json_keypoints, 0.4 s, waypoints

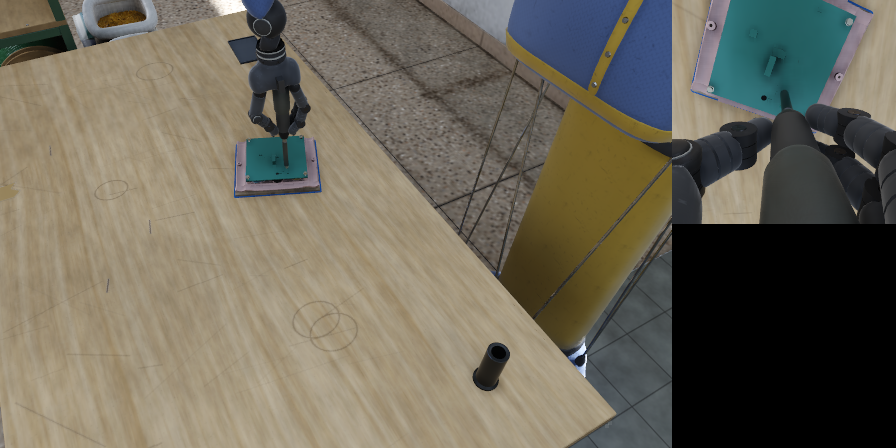R 533 -429 932, -4 0 -100, -99 11 4, 19, tips 0 -18 176, 15 26 177, -15 21 178. Base. Camera 912 481 1696, -33 -57 -75, -87 49 1
{"arm": {"points": [538.3, -428.8, 1051.8, 552.9, -430.6, 931.1, 513.7, -426.4, 932.7], "thumb": [0.0, -18.5, 176.2], "index": [15.2, 25.6, 177.2], "middle": [-15.2, 21.3, 178.0]}, "base": [0.0, 0.0, 0.000]}

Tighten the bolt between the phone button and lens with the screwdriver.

{"arm": {"points": [538.6, -428.4, 1051.0, 545.8, -429.6, 930.6, 521.4, -427.0, 931.6], "thumb": [0.0, 2.4, 166.4], "index": [15.2, 22.5, 176.8], "middle": [-15.2, -2.7, 167.0]}, "base": [0.0, 0.1, 0.000]}
